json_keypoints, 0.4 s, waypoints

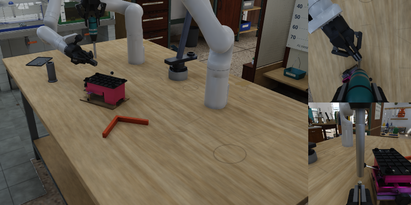R 400 -157 119, -40 87 -29, 91 42 0, 2. L 390 -135 311, 1 0 -100, -99 15 -1, 36. Camera 906 1118 586, -50 -74 -46, -83 56 0
{"right": {"points": [448.4, -261.0, 154.0, 390.2, -161.5, 119.0, 409.8, -152.3, 119.0]}, "left": {"points": [389.0, -134.5, 431.5, 362.1, -130.6, 311.3, 417.8, -138.9, 311.7]}}

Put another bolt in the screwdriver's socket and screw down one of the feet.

{"right": {"points": [448.4, -261.0, 154.0, 390.9, -161.1, 119.0, 409.1, -152.6, 119.1]}, "left": {"points": [388.2, -134.2, 419.6, 366.2, -131.0, 299.4, 412.2, -137.9, 299.7]}}
